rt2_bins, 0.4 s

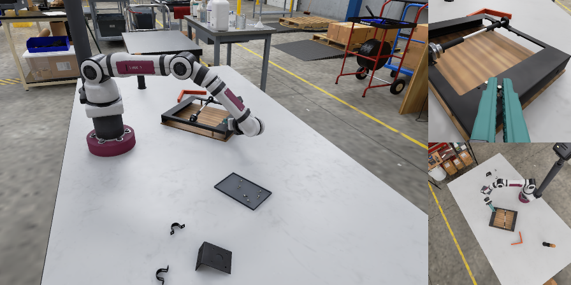R 442 -62 65, 3 93 -36, 100 -3 0, 6. Camera 53 -998 575, 29 81 -52, 94 -33 1

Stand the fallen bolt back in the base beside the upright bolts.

0 128 128 124 128 128 128 237
